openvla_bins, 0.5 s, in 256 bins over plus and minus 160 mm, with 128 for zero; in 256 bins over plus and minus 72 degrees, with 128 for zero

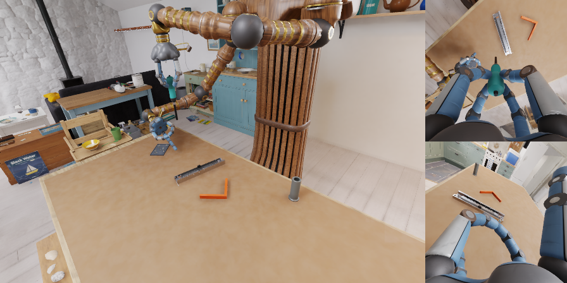R -264 -31 1257, 62 53 -57, -76 59 -28, 0, tips 0 -7 163, 139 0 163, 0 8 163, -140 0 162. L -203 -283 1002, 8 87 48, 82 22 -53, 29, tips 0 24 177, 25 -2 178, 0 -25 178, -24 -1 178. Base. Camera 737, -7 -87 -49

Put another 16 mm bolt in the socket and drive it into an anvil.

165 125 85 79 130 130 0 128 128 128 128 128 128 128 128 128 128 128 128 128 128 128 128 128 128 19 128 128 128 128 129 127 128 128 128 128 128 127 128 128 128
